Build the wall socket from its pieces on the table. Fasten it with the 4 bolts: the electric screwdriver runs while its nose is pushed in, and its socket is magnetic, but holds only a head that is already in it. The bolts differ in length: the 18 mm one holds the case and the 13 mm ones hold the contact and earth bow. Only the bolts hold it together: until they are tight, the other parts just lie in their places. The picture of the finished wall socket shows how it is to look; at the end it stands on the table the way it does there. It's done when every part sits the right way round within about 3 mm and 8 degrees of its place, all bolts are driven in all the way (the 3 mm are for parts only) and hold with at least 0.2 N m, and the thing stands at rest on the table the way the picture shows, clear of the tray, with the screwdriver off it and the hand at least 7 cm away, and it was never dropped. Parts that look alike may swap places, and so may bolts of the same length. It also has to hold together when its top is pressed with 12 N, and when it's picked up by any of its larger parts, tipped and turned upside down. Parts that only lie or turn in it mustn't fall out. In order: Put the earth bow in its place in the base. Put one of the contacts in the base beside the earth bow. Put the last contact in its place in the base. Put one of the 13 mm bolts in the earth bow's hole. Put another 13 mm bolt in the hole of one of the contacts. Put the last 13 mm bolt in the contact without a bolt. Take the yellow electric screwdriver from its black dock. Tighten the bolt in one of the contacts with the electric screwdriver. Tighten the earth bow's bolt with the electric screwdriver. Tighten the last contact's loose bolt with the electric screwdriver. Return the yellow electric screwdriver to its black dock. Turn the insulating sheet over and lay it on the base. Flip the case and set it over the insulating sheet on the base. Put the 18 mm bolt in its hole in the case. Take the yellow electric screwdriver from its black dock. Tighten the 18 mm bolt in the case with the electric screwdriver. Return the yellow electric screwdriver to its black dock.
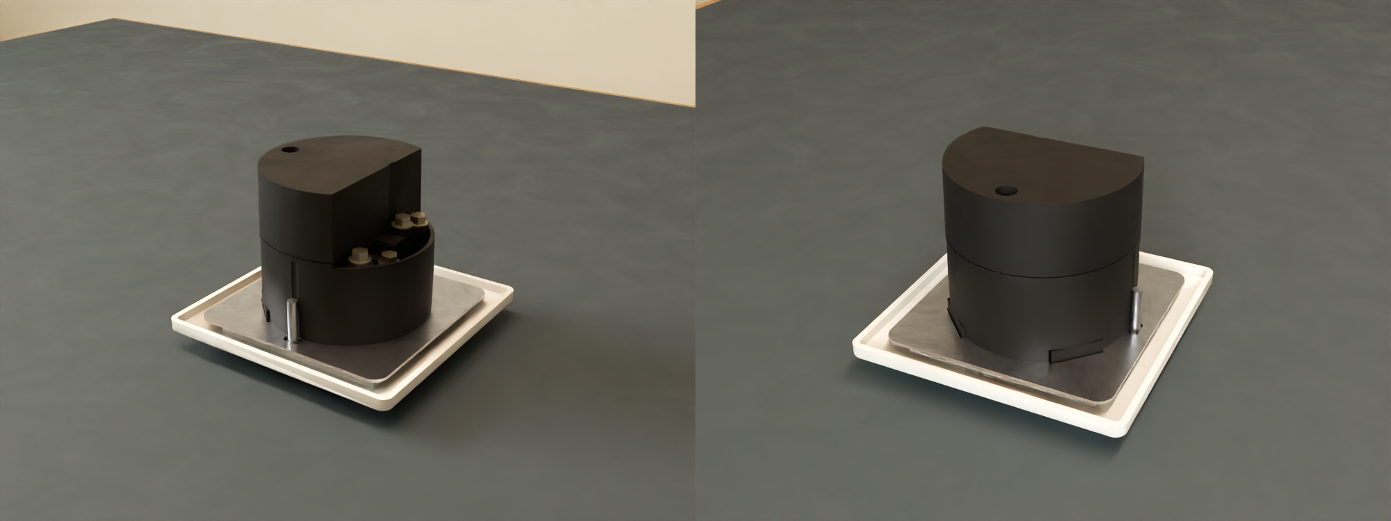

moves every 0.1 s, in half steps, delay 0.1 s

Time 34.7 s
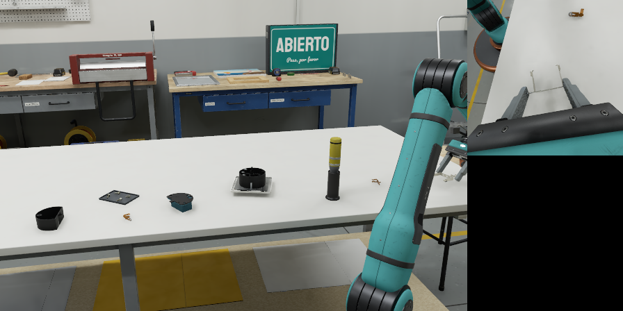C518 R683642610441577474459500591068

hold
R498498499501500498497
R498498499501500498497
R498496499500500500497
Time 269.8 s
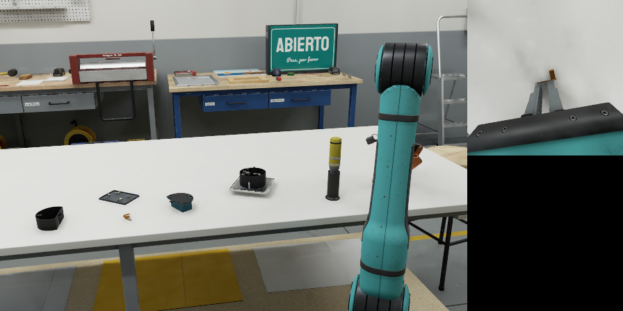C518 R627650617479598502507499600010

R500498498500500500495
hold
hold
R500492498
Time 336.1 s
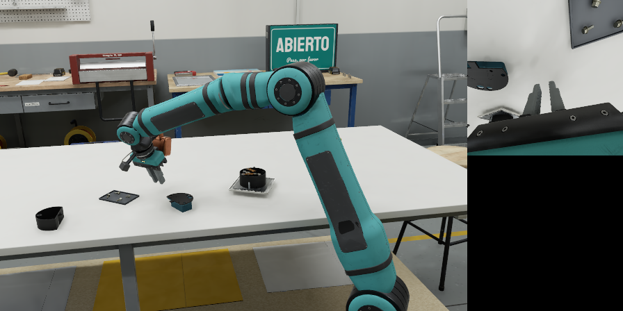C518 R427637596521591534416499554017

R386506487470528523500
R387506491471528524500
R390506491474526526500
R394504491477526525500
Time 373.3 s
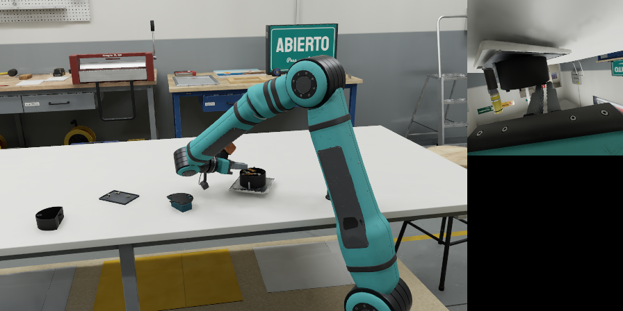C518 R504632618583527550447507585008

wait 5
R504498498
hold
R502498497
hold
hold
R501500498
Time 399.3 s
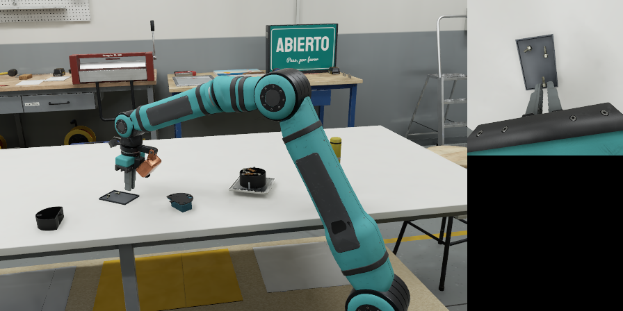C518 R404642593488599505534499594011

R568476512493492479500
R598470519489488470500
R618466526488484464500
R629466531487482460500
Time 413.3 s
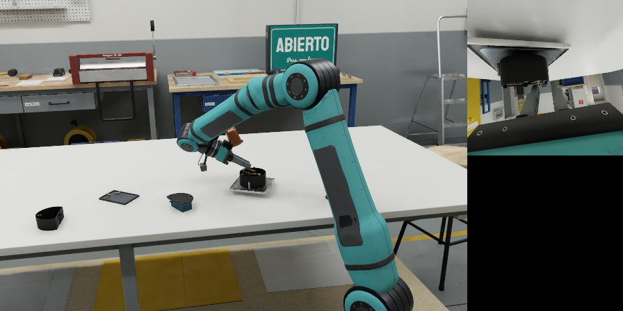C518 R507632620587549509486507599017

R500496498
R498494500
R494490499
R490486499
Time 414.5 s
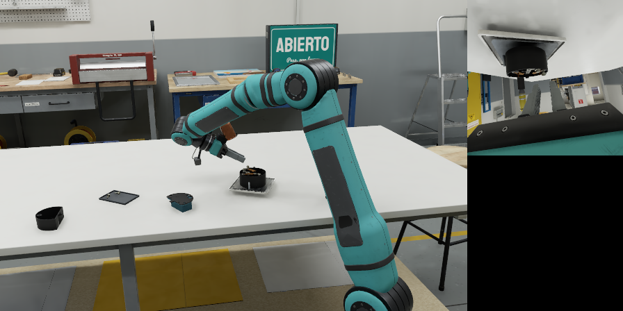C518 R502625620587549509486507599020

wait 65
R500498498500498500497
R490500497499496504500
R475504494499492508500
R451508493498484514500
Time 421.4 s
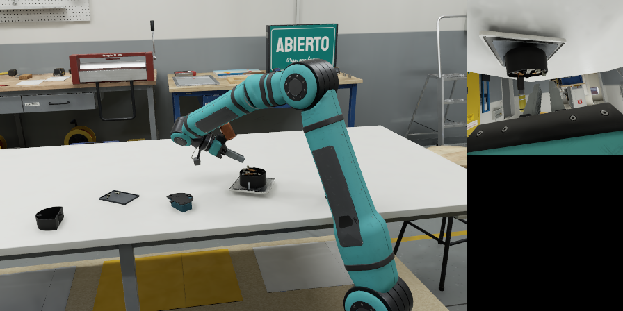C518 R501626620586550510485507599017

R425510490499476520500
R404512489498468524500
R391512484494464527500
R389516482492464529500
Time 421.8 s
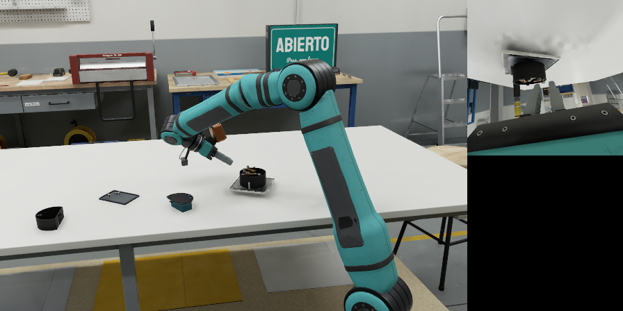C518 R488628618578559521470506595017

R389518479490464530500
R390518480488464530500
R388518479487462527500
R387516479486462527500
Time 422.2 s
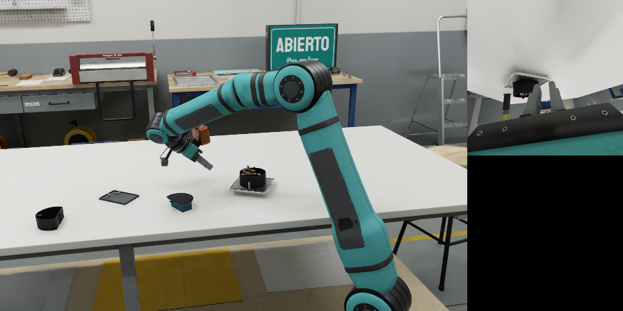C518 R469631615562572531450505587017

R387516478484462526500
R385516480482464526500
R386516480482464527500
R385516480481464526500
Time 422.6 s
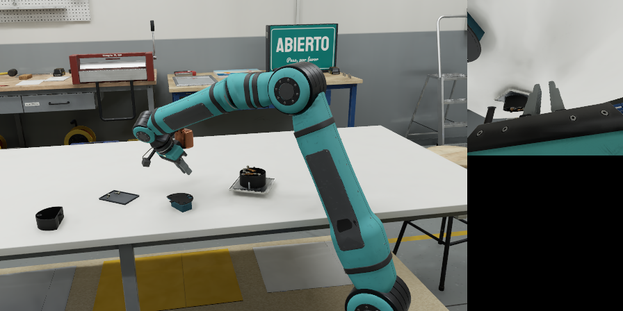C518 R450634612544582536432504574017

R388514476481462523500
R388514474478462521500
R390514475477462519500
R392514478477462520500
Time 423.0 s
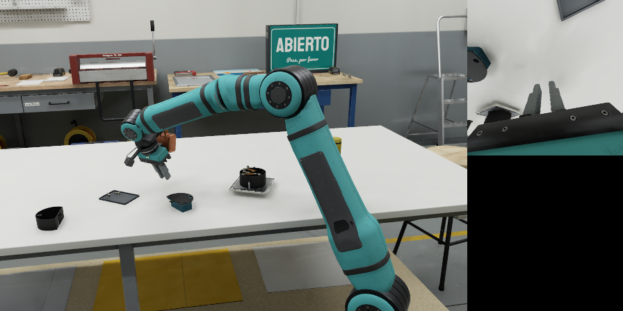C518 R428638608524592532416503555017

R393516480476462518500
R392518477475462517500
R391516475472464516500
R390514474473464512500
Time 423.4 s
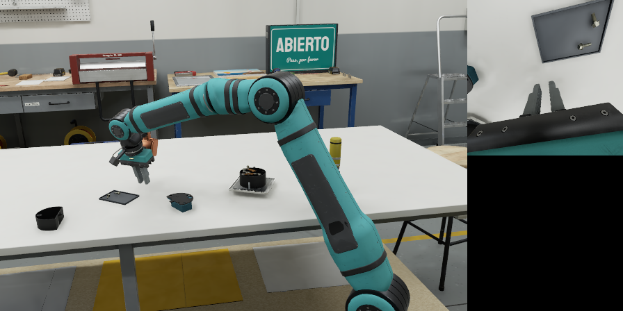C518 R412641605511597524407502537017

R393512476472464511500
R397512479471464509500
R404510482473466509500
R425506483479472506500
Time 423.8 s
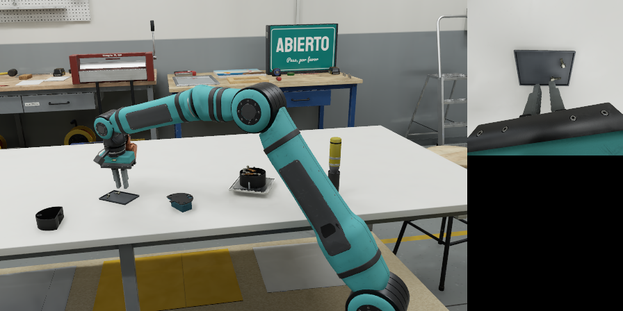C518 R394643601503600509402501517017

R447502484484480504500
R471498489490488503500
hold
hold
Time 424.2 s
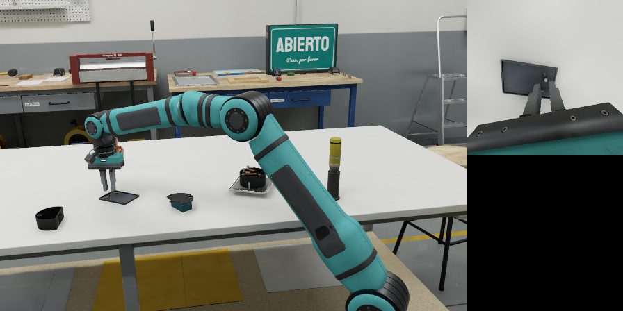C518 R385644599500600500400500506017

R502496498
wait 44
R502498498
R500500498500504500500
R500504498502506500500
R500510498502508500500
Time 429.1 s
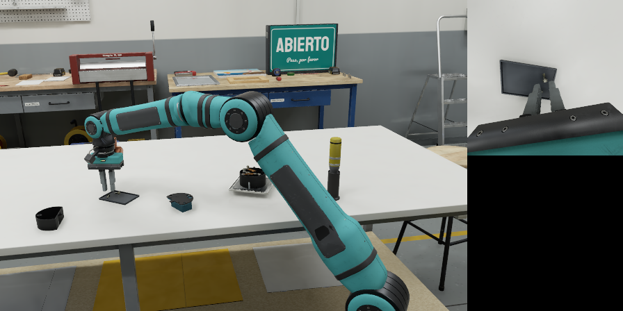C518 R385645599500600500400500506017

R500514498
R500516498
R500514498
R500510498
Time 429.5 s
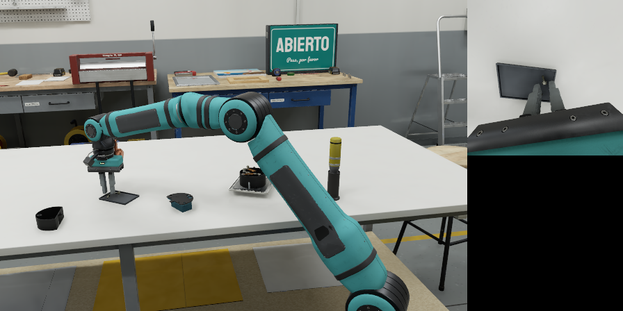C518 R384647599500600501400500510017

hold
hold
R502496500500500500497
hold
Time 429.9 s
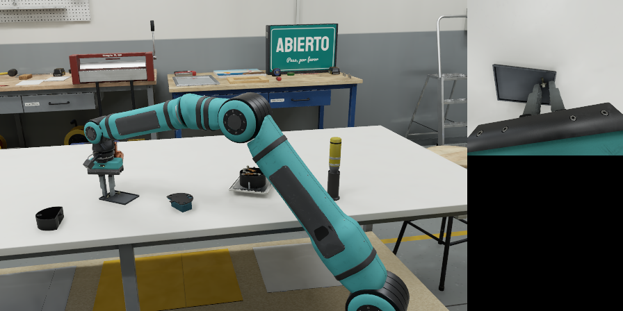C518 R384649599500600501400500510017

R502496500500500500486
hold
hold
R502492498
R502484498
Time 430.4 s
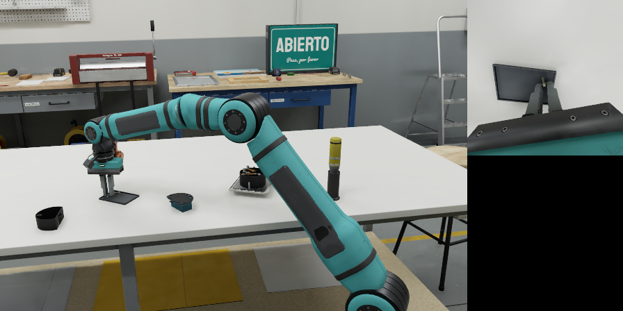C518 R384649599500600501400500510011

R500472498
R500460498
R502458500
R502464500
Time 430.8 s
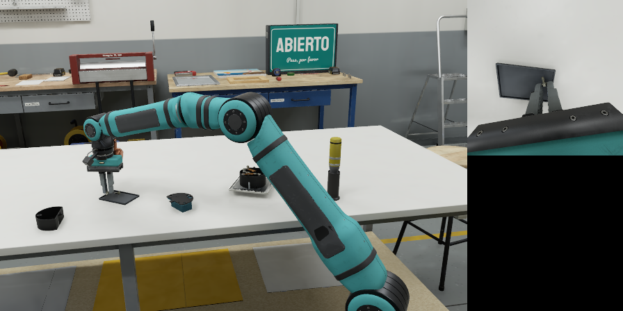C518 R384645599500600501400500510011

R502474500
hold
hold
hold
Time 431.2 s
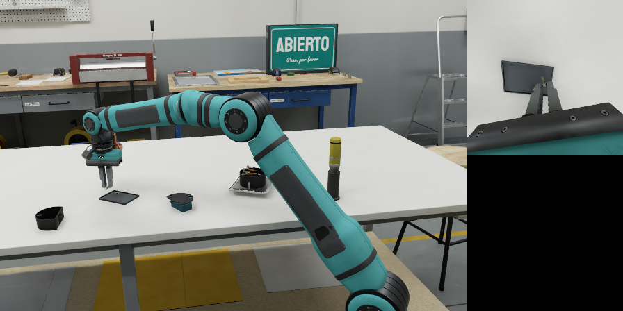C518 R384641599500600501400500510011

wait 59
R506496499
R520494500504502502500
R538490502512504501500
R567486503522506500500
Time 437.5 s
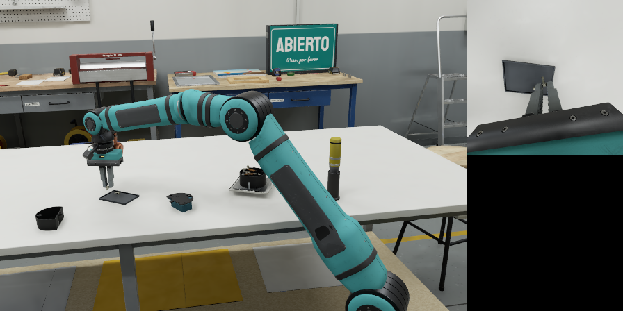C518 R385641599500600502401500510011

R593484506532506497500
R614486511538508496500
R627486512542510495500
R633486514544510494500
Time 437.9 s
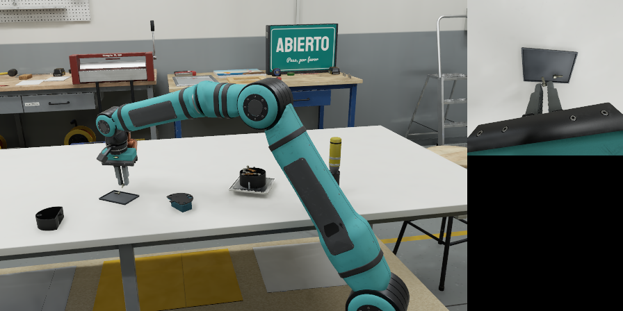C518 R403639601502598522401499515011

R637484511543510493500
R638482511543510493500
R638480510543510492500
R636476510545510491500
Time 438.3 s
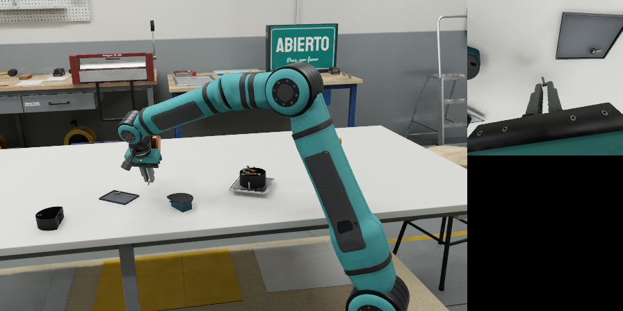C518 R423637603506590542402498519011

R635474509545510491500
R635474507545512488500
R635476506542512488500
R638478507543512490500
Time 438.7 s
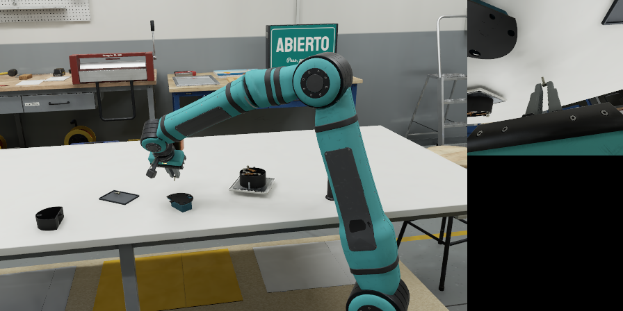C518 R445633604513577563403497524011

R639478509543512489500
R640476511542512488500
R638476510544512487500
R636476509544512487500
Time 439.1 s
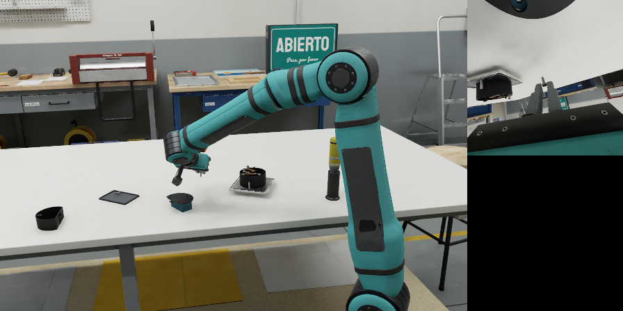C518 R468630606522559578404497529011

R634476505542512487500
R632478504539512485500
R623480502538512487500
R597486499530510489500
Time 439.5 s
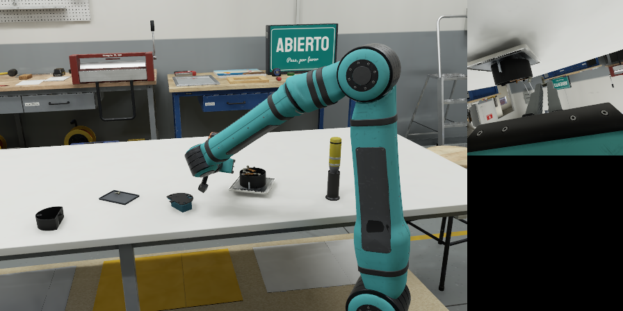C518 R490627607531537588406496534011

R570492497521508492500
R538498498
R519500499506502498500
R506500500
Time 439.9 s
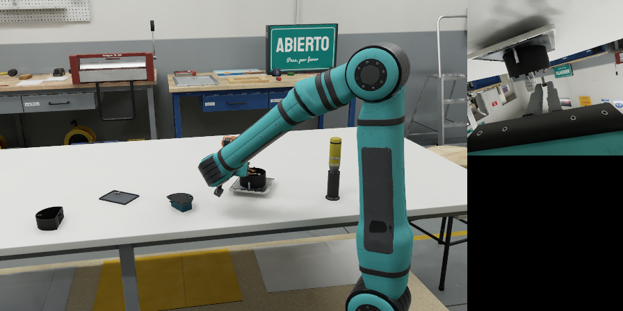C518 R501626607535525590407496537011

R504500500
R503500501
hold
hold
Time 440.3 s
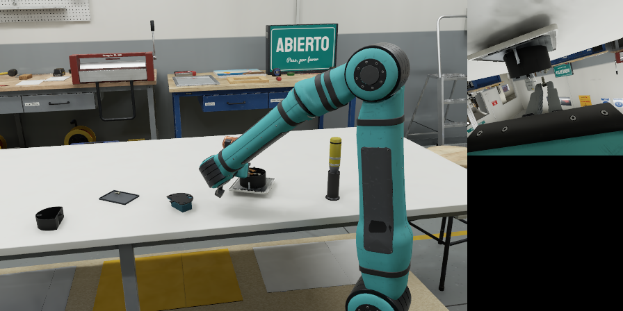C518 R501627607535525590407496537011

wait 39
R504498498
R504502498500502500500
R506506500
R504508498
R504506498
R502504499
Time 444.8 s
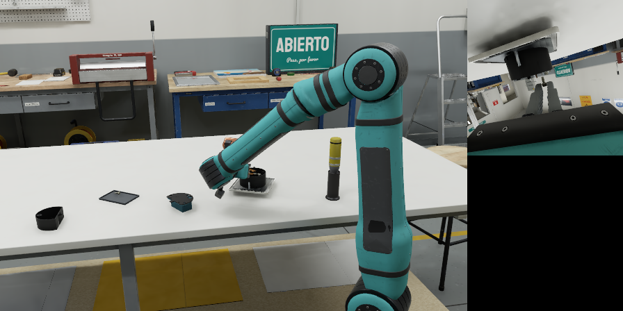C518 R502628607536525590408496538011

R502504499
hold
R502502499
R502502499
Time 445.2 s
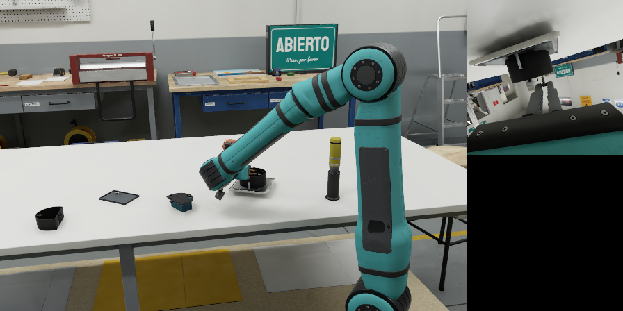C518 R502629607536525590408496538011

R501504497
R501504497
R499504498
R500504500
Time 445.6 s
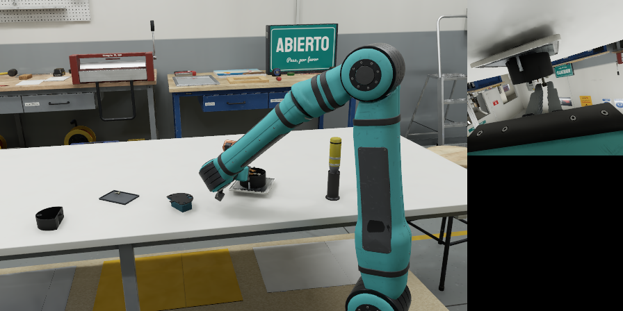C518 R502630607536525590408496538011

hold
R503502501
R502502499
R502504499
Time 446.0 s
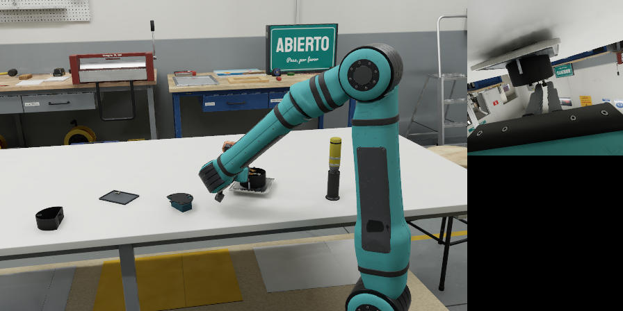C518 R502631607536525590408496538011

hold
R502500499
R502498499
hold
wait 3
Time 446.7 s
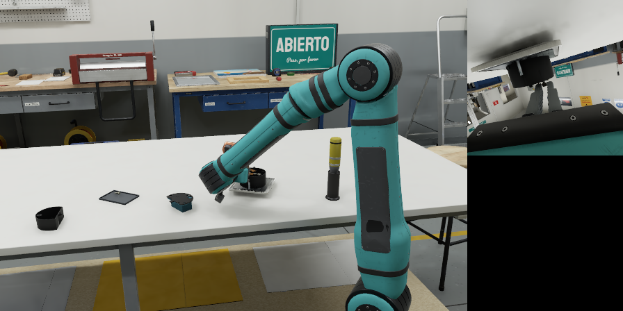C518 R502631607536525590408496538011

hold
hold
hold
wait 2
R502498499501500502514
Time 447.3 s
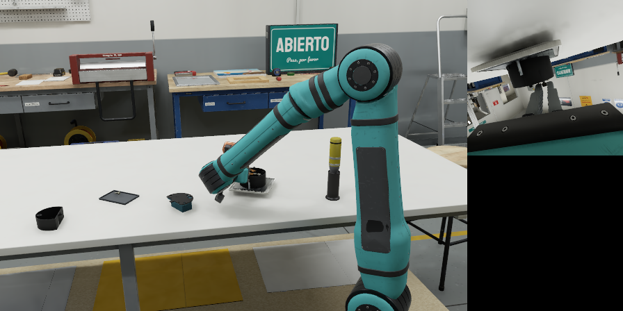C518 R502631607536525590408496538011

R502498499501500502504
hold
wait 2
R500496496
R501494493
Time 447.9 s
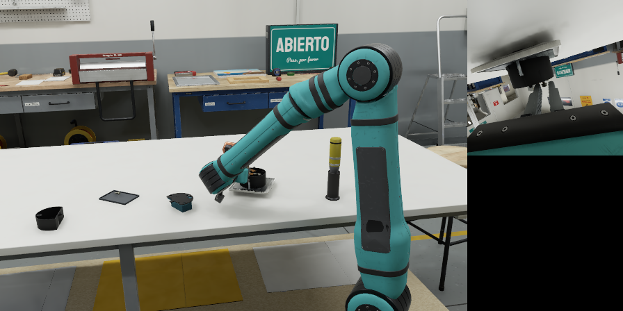C518 R502631607536525590408495538015

R499492487
R498486484500500500505
R493482479
R493478477
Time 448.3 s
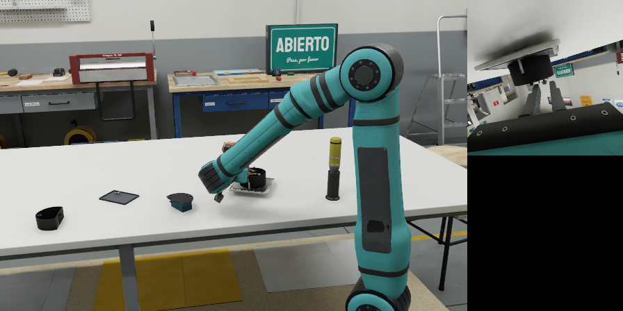C518 R501630605536525590408496538020

R493480479
R495484483
R497490488
hold
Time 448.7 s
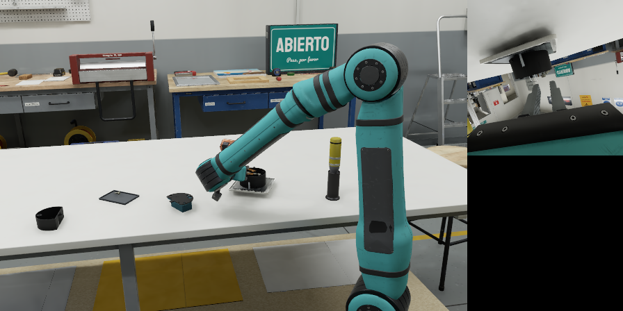C518 R500627602536525590408495538020

hold
R502496499
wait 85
R506494498498500501540
R514484498494500502500
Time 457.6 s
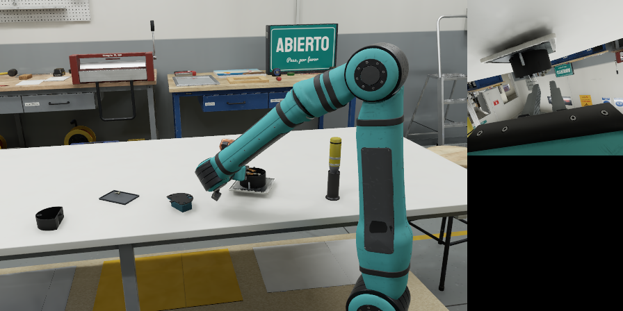C518 R499627602536525590408496538020

R529468497489502505500
R549448493482504508500
R566434487472506512500
R580426483465508515500
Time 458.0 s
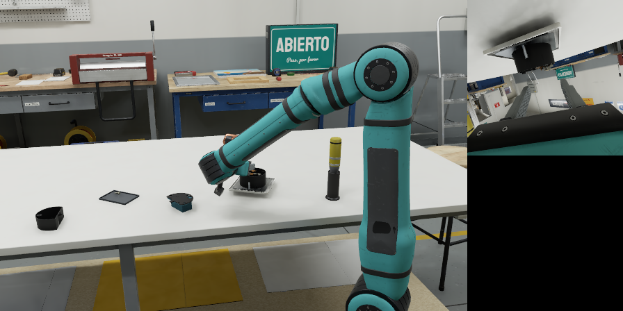C518 R503623602536530588408496539060

R588430481462508517500
R588440481460508519500
R591448481460508519500
R591454481461508520500
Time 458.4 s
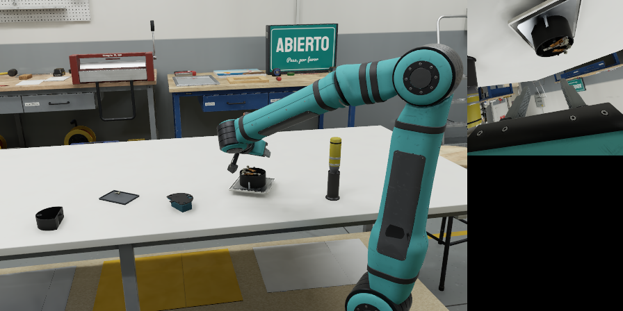C518 R519611599536554576411497545060

R594456481461510520500
R592458485461510521500
R591460486462510521500
R590462485464510521500
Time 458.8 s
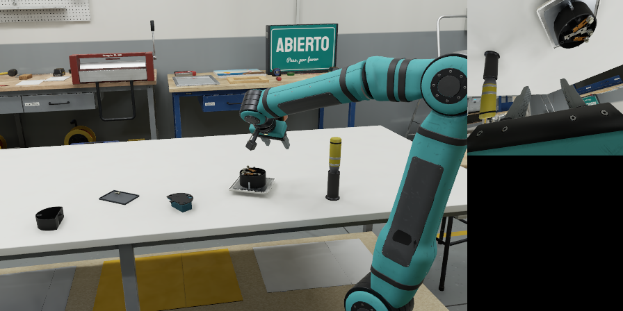C518 R533605597533571562413497550060

R589462481463510520500
R586462479463510521500
R583462482462510522500
R584466482463510524500
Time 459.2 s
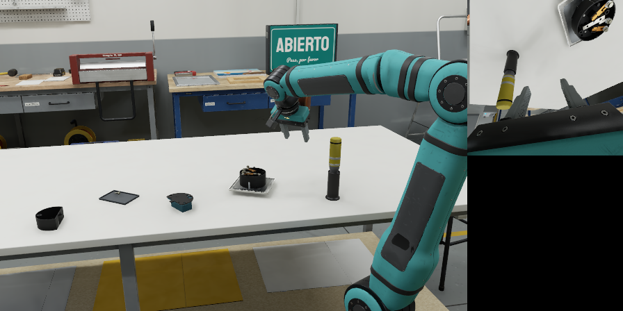C518 R550598594525588540417498556060

R582470482464510525500
R584476480465510523500
R581486478465510523500
R579496478467510523500
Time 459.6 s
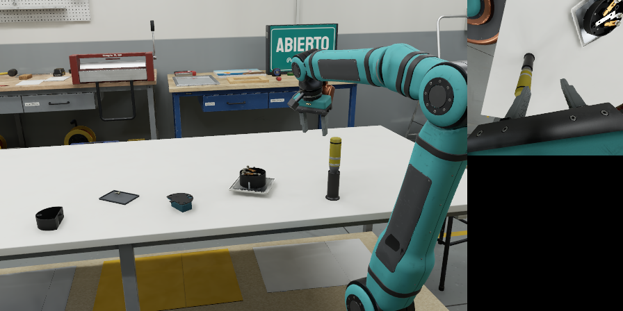C518 R564594591513597519421499561060

R571506480470508521500
R557512485477506516500
R538512489485504510500
R520506493
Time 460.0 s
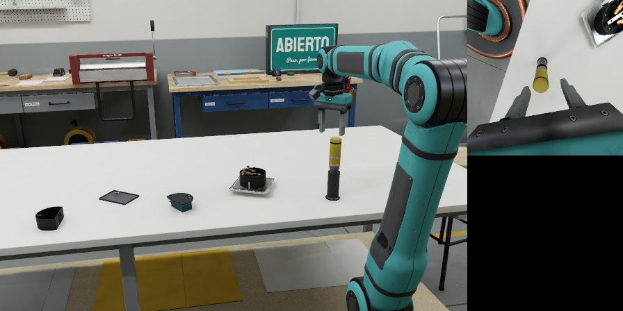C518 R574594588502600504423499564060

hold
hold
hold
hold
hold
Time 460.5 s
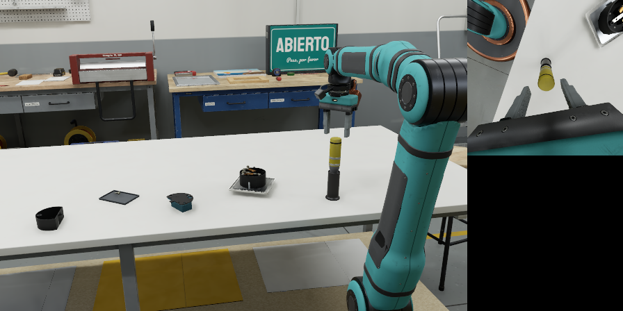C518 R577595588500600500424500565060

hold
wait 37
R502502499500500500492
R502512499
R502528499
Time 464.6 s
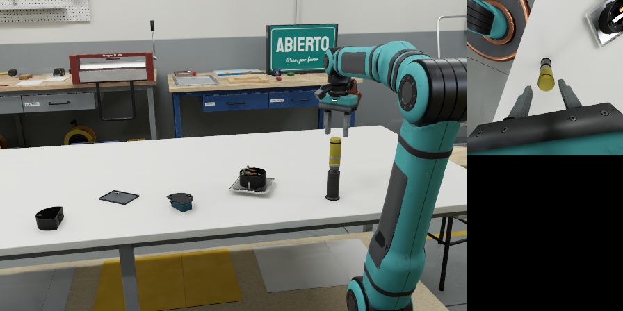C518 R577596588501600500424500565052

R502548499
R502564499500500500496
R500572500
R498570501501500502500
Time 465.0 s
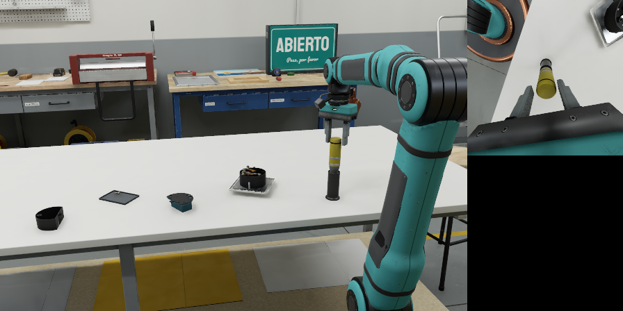C518 R577606588501600500424500565048

R498560501
R498546501
R500530500
R500518500
